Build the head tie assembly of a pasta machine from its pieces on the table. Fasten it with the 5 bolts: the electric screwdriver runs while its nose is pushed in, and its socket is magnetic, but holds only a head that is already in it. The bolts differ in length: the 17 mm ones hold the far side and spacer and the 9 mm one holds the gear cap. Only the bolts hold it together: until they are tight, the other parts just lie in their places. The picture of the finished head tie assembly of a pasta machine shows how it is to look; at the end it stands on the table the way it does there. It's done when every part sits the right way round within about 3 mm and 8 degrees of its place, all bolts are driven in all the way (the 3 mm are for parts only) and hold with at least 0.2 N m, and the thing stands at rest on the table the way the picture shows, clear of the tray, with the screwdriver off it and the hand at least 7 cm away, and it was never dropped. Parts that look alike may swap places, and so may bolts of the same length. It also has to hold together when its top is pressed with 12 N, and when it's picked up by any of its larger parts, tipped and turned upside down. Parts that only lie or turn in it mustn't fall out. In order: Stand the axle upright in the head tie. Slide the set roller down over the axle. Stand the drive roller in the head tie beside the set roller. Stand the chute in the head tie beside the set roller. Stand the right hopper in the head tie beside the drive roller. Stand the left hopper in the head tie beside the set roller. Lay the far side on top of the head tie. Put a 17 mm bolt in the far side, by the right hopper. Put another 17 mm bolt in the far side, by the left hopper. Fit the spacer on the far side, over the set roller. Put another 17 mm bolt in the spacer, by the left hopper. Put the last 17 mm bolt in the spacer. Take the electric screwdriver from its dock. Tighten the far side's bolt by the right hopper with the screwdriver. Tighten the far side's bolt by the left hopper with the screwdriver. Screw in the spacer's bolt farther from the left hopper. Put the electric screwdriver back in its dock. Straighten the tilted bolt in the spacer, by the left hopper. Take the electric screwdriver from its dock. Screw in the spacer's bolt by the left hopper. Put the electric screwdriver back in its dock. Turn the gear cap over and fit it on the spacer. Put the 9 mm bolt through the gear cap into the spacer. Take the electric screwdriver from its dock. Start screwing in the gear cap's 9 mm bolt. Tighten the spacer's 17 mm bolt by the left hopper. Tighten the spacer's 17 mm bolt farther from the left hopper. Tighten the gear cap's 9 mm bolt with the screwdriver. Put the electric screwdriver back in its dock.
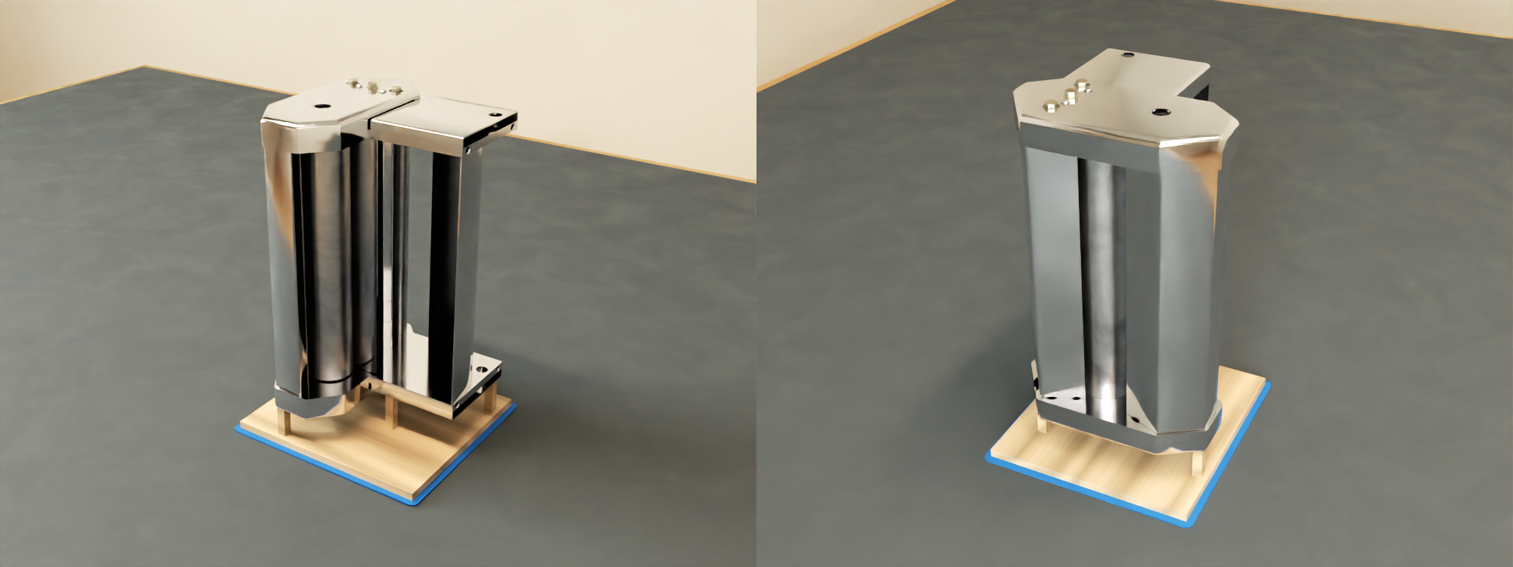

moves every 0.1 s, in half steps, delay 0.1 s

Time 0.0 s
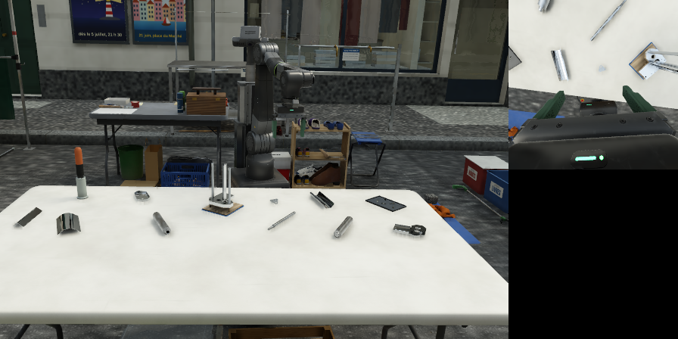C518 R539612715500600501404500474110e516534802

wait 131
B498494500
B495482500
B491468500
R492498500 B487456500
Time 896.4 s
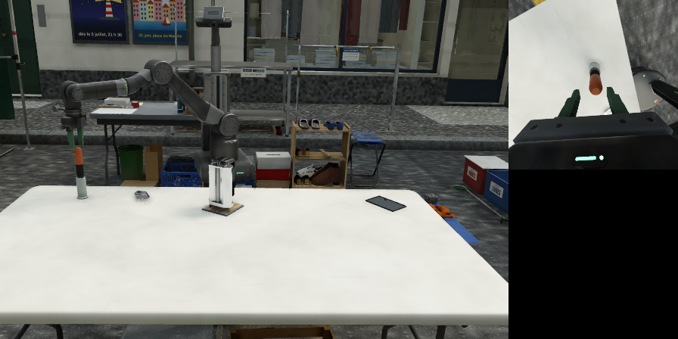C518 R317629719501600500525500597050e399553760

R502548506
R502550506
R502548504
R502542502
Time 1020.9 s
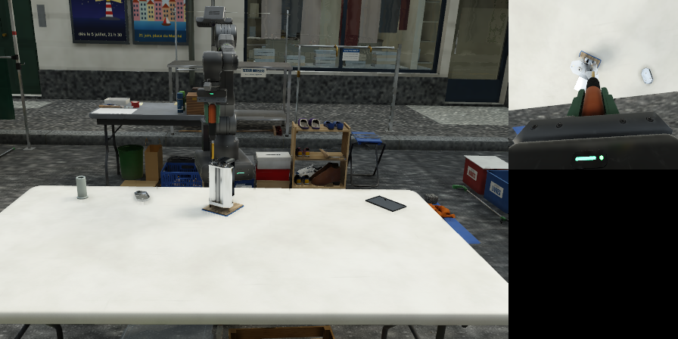C518 R462594695500600501400500502030e470515784

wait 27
R498498502498500500500
R498500502
R498502502
R500502502
R500502504
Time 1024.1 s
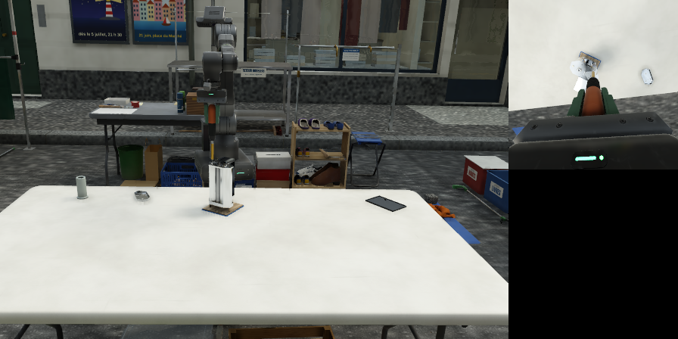C518 R462595695500600500400500502030e470515785

R500502504
R500496502
hold
hold
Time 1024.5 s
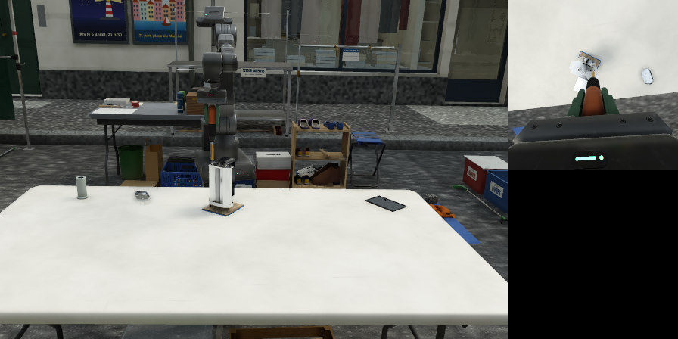C518 R462595695500600501400500502030e470515785

hold
hold
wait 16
R502498502
R502500498
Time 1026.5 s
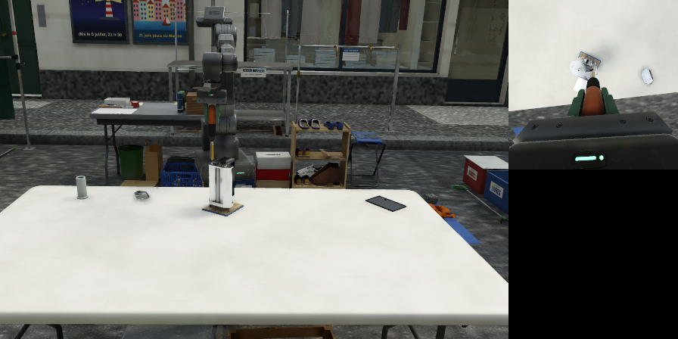C518 R462595695500600500400500502030e470515785

R502500498502500500500
R504502502
R503500508
R501498510
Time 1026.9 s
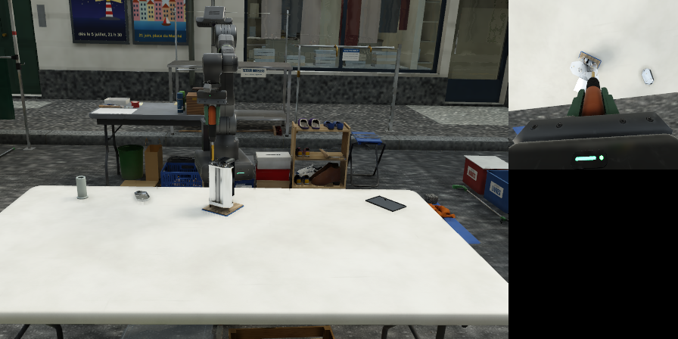C518 R463596694500600501400500502030e470515784

R497498508
R494498506
R492500505
R492500503
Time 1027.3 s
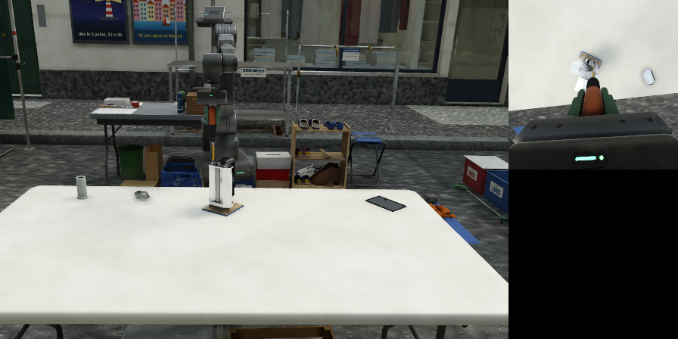C518 R462596695502600500400502502030e469515785

R494500500
R496500498
R500500498
R504500498
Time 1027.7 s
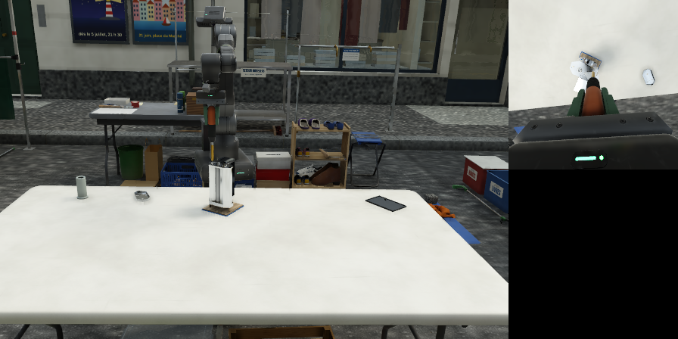C518 R462596694501600501400501502030e469515784

R506500502
R506500506
R507500508
R503500510
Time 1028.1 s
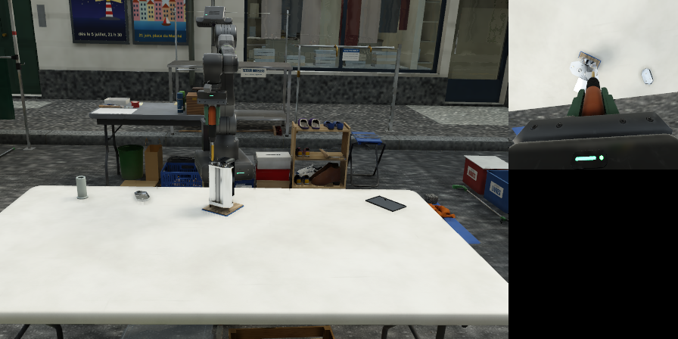C518 R463596694500600501400500502030e470515784

R497498508
R493500508
R490500505
R490500501
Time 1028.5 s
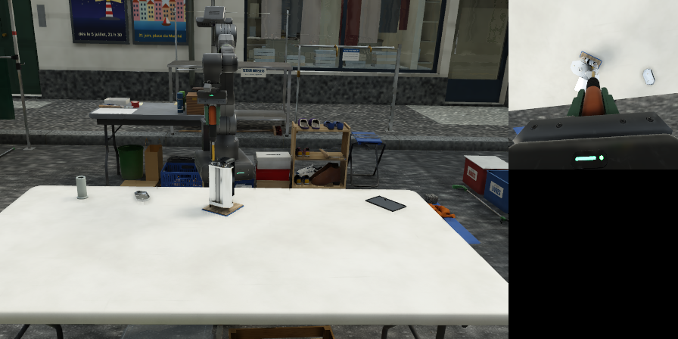C518 R463596695502600500400502502030e469515785

R492500499
R496498496
R500500496
R506500498
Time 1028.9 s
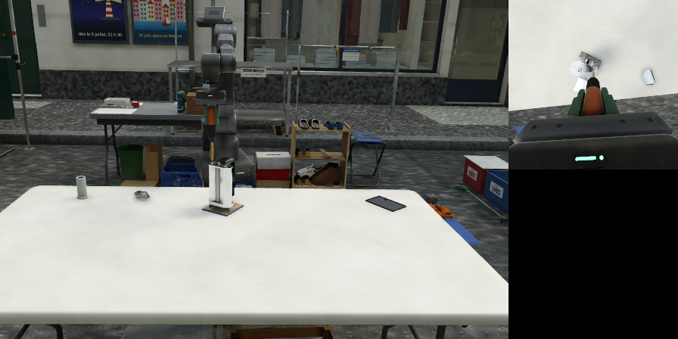C518 R462596694502600501400502502030e469515784

R508498501
R510498505
R505498508
R496498506
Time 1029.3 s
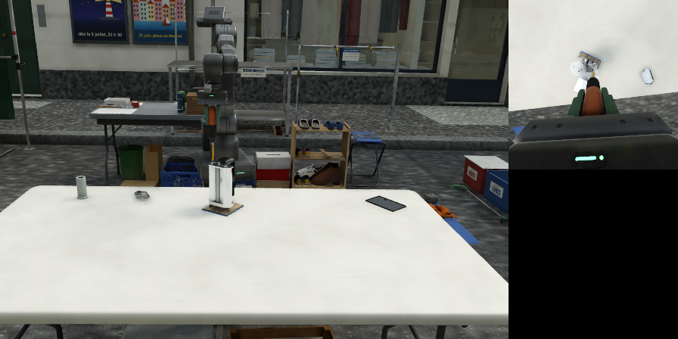C518 R463596694500600502400500502030e470515784

R492498505
hold
hold
hold
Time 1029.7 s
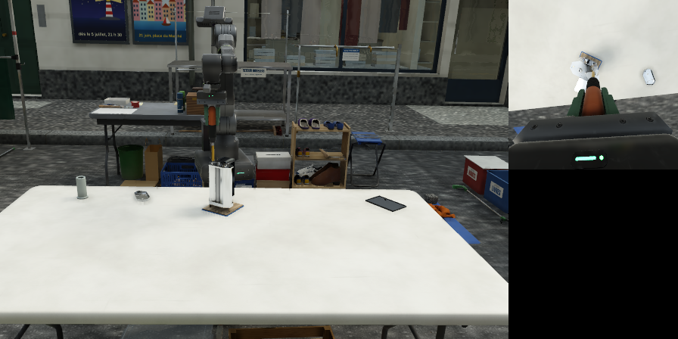C518 R462596695501600500400501502030e470515784

hold
R498496504
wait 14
R498498504
R498500504
hold
R498500504
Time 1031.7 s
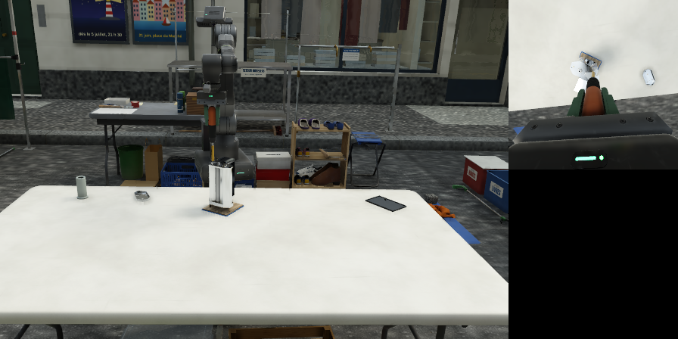C518 R462596695501600500400501502030e470515784

hold
R500502504
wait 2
R498502504
hold
